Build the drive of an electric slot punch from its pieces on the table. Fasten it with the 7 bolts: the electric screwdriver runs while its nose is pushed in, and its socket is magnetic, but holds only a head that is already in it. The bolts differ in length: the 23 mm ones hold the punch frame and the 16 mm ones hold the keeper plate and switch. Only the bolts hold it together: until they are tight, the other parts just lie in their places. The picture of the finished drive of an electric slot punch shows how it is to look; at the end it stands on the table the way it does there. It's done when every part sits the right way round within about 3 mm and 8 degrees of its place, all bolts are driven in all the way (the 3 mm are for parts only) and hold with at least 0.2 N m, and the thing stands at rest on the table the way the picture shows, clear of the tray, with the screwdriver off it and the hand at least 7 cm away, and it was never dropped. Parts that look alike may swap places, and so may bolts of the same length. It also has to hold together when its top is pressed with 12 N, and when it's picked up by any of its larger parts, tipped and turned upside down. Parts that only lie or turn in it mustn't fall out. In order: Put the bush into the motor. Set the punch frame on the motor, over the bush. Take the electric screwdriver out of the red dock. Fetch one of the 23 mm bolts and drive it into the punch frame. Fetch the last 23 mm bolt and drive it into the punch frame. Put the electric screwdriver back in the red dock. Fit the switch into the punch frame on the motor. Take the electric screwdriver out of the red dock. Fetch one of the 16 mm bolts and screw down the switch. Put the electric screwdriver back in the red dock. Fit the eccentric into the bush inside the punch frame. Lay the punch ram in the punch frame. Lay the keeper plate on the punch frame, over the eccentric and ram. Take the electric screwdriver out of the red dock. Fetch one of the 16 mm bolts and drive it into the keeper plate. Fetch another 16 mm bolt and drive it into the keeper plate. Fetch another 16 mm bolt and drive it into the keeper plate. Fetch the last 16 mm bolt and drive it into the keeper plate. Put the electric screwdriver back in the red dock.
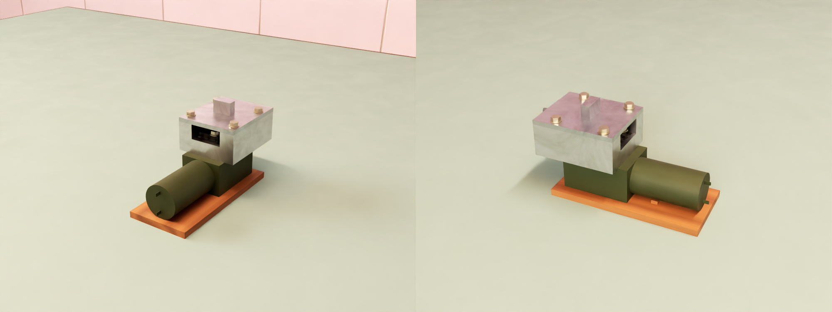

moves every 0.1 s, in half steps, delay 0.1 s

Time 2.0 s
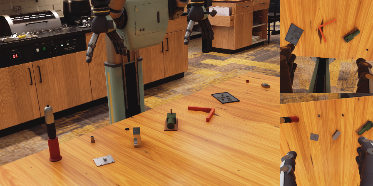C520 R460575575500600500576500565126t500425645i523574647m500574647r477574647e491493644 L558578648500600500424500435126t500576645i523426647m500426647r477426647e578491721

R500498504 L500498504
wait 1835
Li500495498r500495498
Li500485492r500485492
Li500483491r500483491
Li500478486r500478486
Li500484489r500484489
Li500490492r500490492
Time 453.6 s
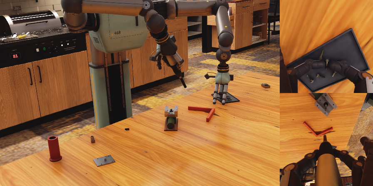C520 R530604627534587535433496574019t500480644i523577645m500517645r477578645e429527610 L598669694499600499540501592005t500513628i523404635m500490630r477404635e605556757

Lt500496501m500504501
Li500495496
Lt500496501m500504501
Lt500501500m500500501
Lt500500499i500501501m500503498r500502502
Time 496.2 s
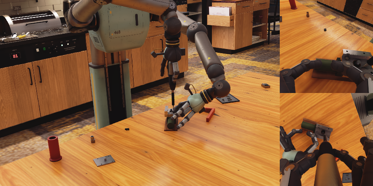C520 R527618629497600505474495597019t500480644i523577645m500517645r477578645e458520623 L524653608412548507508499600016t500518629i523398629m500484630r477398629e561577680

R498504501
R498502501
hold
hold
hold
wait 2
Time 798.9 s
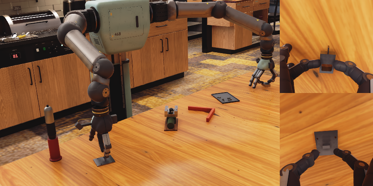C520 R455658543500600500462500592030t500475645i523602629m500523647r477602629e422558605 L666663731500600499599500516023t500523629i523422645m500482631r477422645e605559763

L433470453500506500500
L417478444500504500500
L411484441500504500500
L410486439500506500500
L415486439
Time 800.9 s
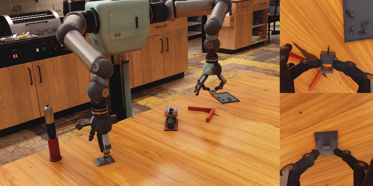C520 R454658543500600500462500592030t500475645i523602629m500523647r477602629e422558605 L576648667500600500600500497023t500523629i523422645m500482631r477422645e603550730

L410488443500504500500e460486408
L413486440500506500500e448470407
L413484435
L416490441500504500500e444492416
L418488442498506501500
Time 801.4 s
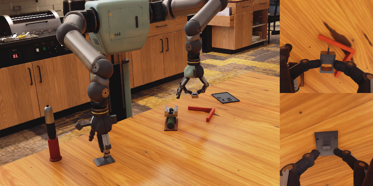C520 R454658543500600500462500592030t500475645i523602629m500523647r477602629e422558605 L551645650500600499600500493023t500523629i523422645m500482631r477422645e591544705

L418490442498506501500
L420494445
L425496452500504500500
L438504463
L460516477498502501500e463510469
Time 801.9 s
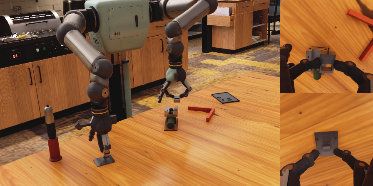C520 R454658542500600500462500592030t500475645i523602629m500523647r477602629e422557605 L529643634500600500599500489023t500523629i523422645m500482631r477422645e574544686

L482522491
L497516499
L503510501
L502504504
hold
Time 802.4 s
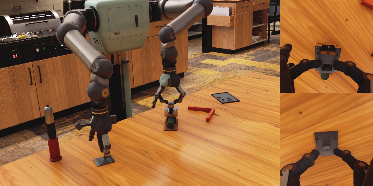C520 R454658543500600500462500592030t500475645i523602629m500523647r477602629e422557605 L524648630500600499599500488023t500523629i523422645m500482631r477422645e568547681

hold
L501498502
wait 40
Lt500492496
hold
hold
hold
hold
hold
hold
hold
hold
hold
hold
hold
hold
hold
L502498504499500498500
L500500504498502496500
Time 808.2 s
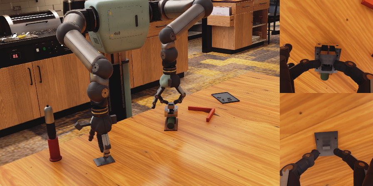C520 R454658542500600500462500592030t500475645i523602629m500523647r477602629e422557605 L524648630500600499599500488023t500523629i523422645m500482631r477422645e569547681

L500502504498502496500
L499504503m500511495
L499506503
L499506503
L501506502
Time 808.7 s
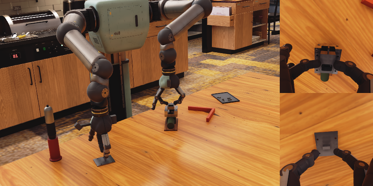C520 R454658542500600500462500592030t500475645i523602629m500523647r477602629e422557605 L523650630502600498599498487023t500523629i523422645m500482631r477422645e568547681

L501498502t500493496
hold
Lt500492496
hold
L500498504
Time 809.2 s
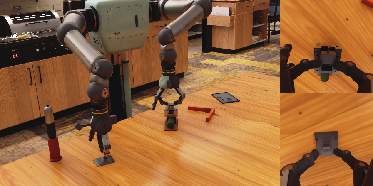C520 R454658542500600500462500592030t500475645i523602629m500523647r477602629e422557605 L523650630502600498599498487023t500523629i523422645m500482631r477422645e568548681

hold
hold
hold
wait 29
L502496504501498502500
hold
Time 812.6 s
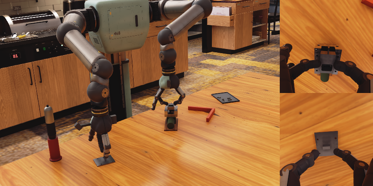C520 R454658542500600500462500592030t500475645i523602629m500523647r477602629e422557605 L523650630502600498599498487023t500523629i523422645m500482631r477422645e568548681

L502496504
L501500502
L501502502
L500506504
L500506504m500512494
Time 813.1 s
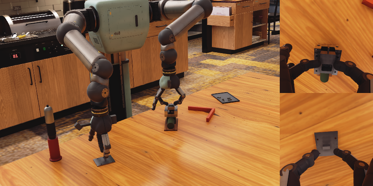C520 R454658542500600500462500592030t500475645i523602629m500523647r477602629e422557605 L524650630501600499599499488023t500523629i523422645m500482631r477422645e568548681

L502506504
L501506502
L502506504
L500506504
L502504504
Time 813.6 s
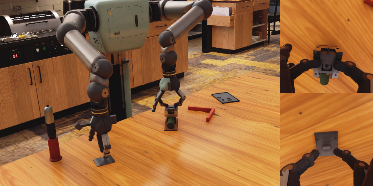C520 R454658542500600500462500592030t500475645i523602629m500523647r477602629e422557605 L524653630501600499599499488023t500523629i523422645m500482631r477422645e568549681

hold
L499498503t500493496
hold
hold
L502498504
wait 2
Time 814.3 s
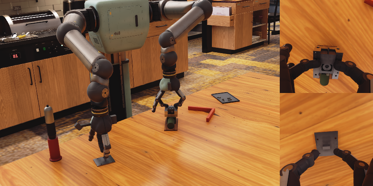C520 R454658542500600500462500592030t500475645i523602629m500523647r477602629e422557605 L524653630501600499599499488023t500523629i523422645m500482631r477422645e568550681

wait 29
Lt500495498m500507497
Lt500499500m500501500
Lt500501500m500499500
hold
Lt500502500m500498500
Lt500502500i500498499m500497500r500498499
Lt500504500m500496500
Lt500503500
Lt500501500
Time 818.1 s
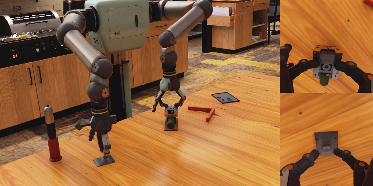C520 R454658542500600500462500592030t500475645i523602629m500523647r477602629e422557605 L524653631501600499599499488029t500526629i523421645m500479631r477421644e568550681

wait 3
L499498503
L499494503
L501488502i500496498m500499500r500496498
L502478504t500499500i500487493r500487493
L502472504i500486492r500484490
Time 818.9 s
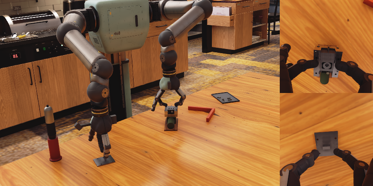C520 R454658542500600500462500592030t500475645i523602629m500523647r477602629e422557605 L524651630501600499599499488031t500526629i523418643m500477631r477418643e568549681

L503470501i500487491r500487491
L502474499i500492493r500489492
L501484502i500492493
L501490502i500494495r500495496
hold
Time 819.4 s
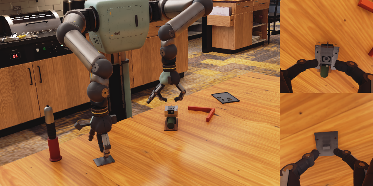C520 R454658542500600500462500592030t500475645i523602629m500523647r477602629e422557605 L524645630501600499599499488031t500525629i523401632m500477631r477399631e569545682

hold
Li500499499
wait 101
R500498504
R500502504
R498506505
R498512505
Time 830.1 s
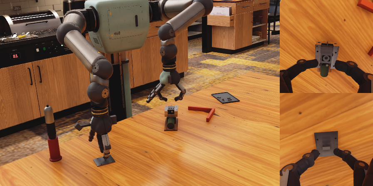C520 R454659543500600500462500592030t500475645i523602629m500523647r477602629e422558605 L524645630501600499599499488031t500525629i523397629m500477631r477398629e569545682

R498516505
R498516505
R498512505
hold
R501500502
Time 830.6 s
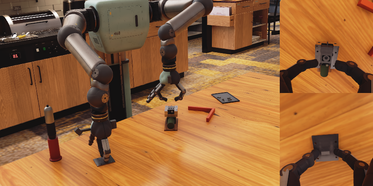C520 R453663543500600500462500592030t500475645i523602629m500523647r477602629e423560605 L524645630501600499599499488031t500525629i523397629m500477631r477398629e569545682

hold
hold
R500496504
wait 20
Rm500499500
Rt500503500m500496500
Rt500507500m500492500
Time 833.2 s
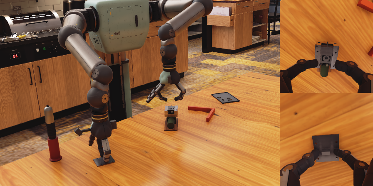C520 R454663543500600500462500592030t500475645i523602629m500523647r477602629e423561605 L524645630501600499599499488031t500525629i523397629m500477631r477398629e569545682

Rt500510500m500495500
Rt500505500m500495500
Rt500505500m500495500
Rt500502499m500495498
Rt500509496i500498502m500487494r500498502
Rt500515493i500495505m500478489r500495504
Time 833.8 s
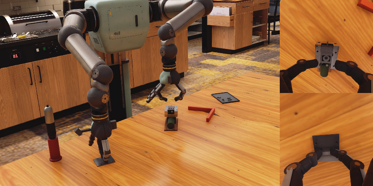C520 R454663543500600500462500592015t500482645i523602629m500515647r477602629e423561605 L524645630501600499599499488031t500525629i523397629m500477631r477398629e569545682

Rt500517492i500492506m500475487r500492506
Rt500517493i500493505r500494505
Ri500494505r500494505
Ri500493504r500493505
Ri500493504r500495504
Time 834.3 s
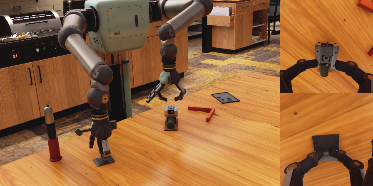C520 R454664543500600500462500592010t500485644i523594636m500512645r477595636e423561605 L524645630501600499599499488031t500525629i523397629m500477631r477398629e569545682

Ri500496503r500497502
Rr500497502
hold
hold
hold
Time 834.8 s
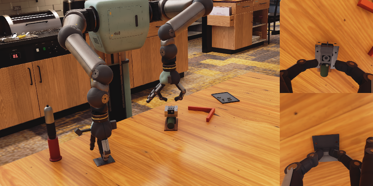C520 R454663543500600500462500592010t500485644i523588641m500512645r477588641e423561605 L524645630501600499599499488031t500525629i523397629m500477631r477398629e569545682

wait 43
R500492504500502500500 L503496505500496500500
R500486504500508500500 L503494507500490500500e501490502
R504474509500518500500 L515492513498476501500t500496500m500504500
R511460517500530500500 L532490525498458501500t500495500m500505500e524486522
R524454535500538500500 L551496540500444500500m500505500e536484534
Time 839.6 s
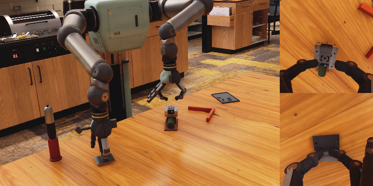C520 R454661543500600500468500595010t500485644i523589640m500512645r477587641e422559605 L525644631501600498600499498029t500525629i523397629m500477631r477398629e570544683

R538456555500546500500 L567504552501434502500t500496500m500505500
R551462569500550500500 L578514560501430502500m500504500e566514559
R560468573500550500500e498480501 L583518562500430500500t500497500
R563470576500550500500e509478500 L583520562500428500500t500501499m500501499
R563472579502550499500e516474501 L582520565498428501500t500498498i500502502m500505498r500501501e558528579
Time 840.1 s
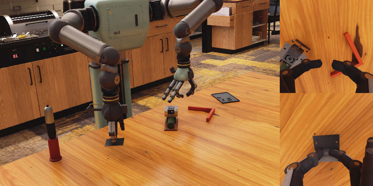C520 R465651557500600499511501599010t500485644i523589640m500512645r477587641e415553605 L544646644501600499583500556017t500519630i523397629m500484631r477398629e585543697

R561472579502550499500e521472503 L582518565498428501500t500496497i500505504m500508496r500504503
R558472579501552502500t500512495m500485493e529474504 L582514565500428500500t500494497i500506505m500511495r500507506e545526585
R562468577500552500500t500511496m500487494e536468505 L581506561500428500500t500499501i500498498m500497502r500498498
R482506482499486498500t500510496m500487494e499510498 L478498486500520500500i500496497
Rt500511495m500486493 Le472500438
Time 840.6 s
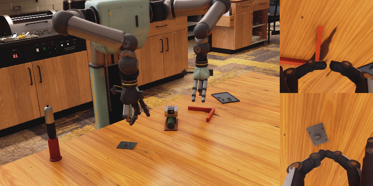C520 R483643578500600499556501583000t500491642i523589640m500503642r477587641e419545606 L567651661501600499527501596005t500515627i523402632m500492627r477402633e599549721

Rt500511495m500485493e496516500 L463496474
hold
Lm500499500
Rt500495502i500510492m500509504r500512491
hold
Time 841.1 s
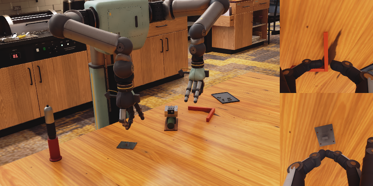C520 R477646571500600499542501591000t500491643i523589640m500503643r477587641e416548605 L559650656501600499548501588013t500517629i523397629m500486631r477397629e596549713

Rt500496502i500509493
Ri500507494r500507494
hold
hold
Ri500504497
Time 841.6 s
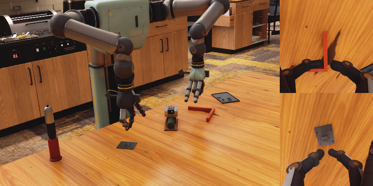C520 R477646571500600499542501591008t500486645i523596635m500512646r477601631e416548605 L560650656501600499548501588014t500517629i523397629m500485631r477397629e596549713

hold
hold
Ri500504496
Ri500504496
hold
Ri500502498
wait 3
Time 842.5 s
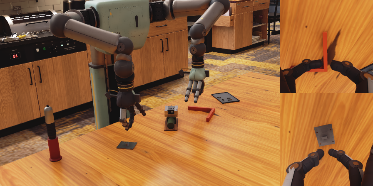C520 R477646571500600499542501591008t500486645i523597634m500512647r477602630e416548605 L560650656501600499548501588014t500517629i523397629m500485631r477397629e596549713

Ri500503498
hold
Ri500504496
Ri500504497
hold
hold
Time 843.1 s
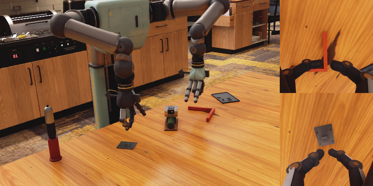C520 R477646571500600499542501591008t500486645i523602630m500512647r477602630e416548605 L560650656501600499548501588014t500517629i523397629m500485631r477397629e596549713

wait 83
Rt500497501m500503501
Rt500483505m500518505
Rt500463506m500540505
Rt500447500m500551500
Rt500453495m500544495
Rt500471494
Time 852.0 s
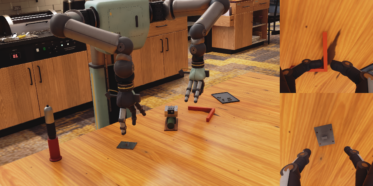C520 R477646571500600499542501591091t500447651i523602629m500556652r477602630e416548605 L560650656501600499548501588014t500517629i523397629m500485631r477397629e596549713

Rt500485495
Rt500491497
hold
Rt500497499
hold
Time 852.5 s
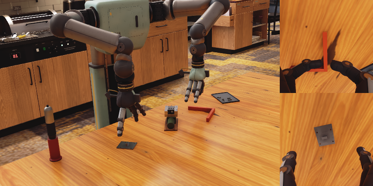C520 R477646571500600499542501591126t500424645i523602629m500573647r477602630e416548605 L560650656501600499548501588014t500517629i523397629m500485631r477397629e596549713

Rt500501500
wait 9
L502496504500494500500
R501496502 L505492506500486500500
R501492502500498500500 L522492518500472500500
R501486502 L540494532498456501500
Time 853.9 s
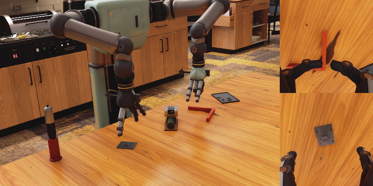C520 R477646571500600499542501591126t500425645i523602629m500573647r477602630e416548605 L561649657501600499541501591014t500517629i523397629m500485631r477397629e596549714

R499486503501496502500 L558504545498444501500
R497488504t500501500m500499500 L576514556500436500500
R497496504500496500500t500505500m500496500 L584518564501434502500e524512577
R496504502500496500500t500508500m500493500e504504500 L584518564500434500500
R494514501500496500500t500510500m500491500 L585518565500432500500e514514580
